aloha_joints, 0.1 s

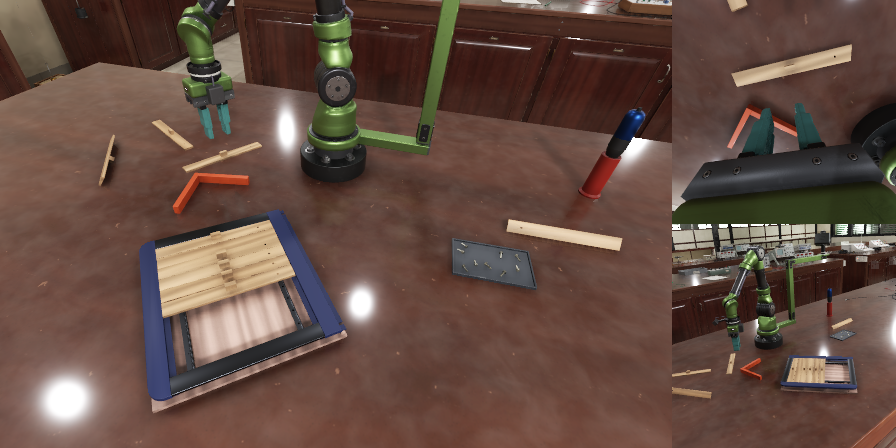R joints 64 3 -6 133 -12 52 -139, 101 -260 103, 1 1 -100, -82 58 0, 32. Camera 785 231 508, -72 -20 -66, -29 96 2
[1.114, 0.053, -0.101, 2.315, -0.213, 0.901, -2.426, 0.34]

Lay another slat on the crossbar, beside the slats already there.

[0.999, 0.131, -0.359, 2.291, -0.154, 0.852, -2.611, 0.34]
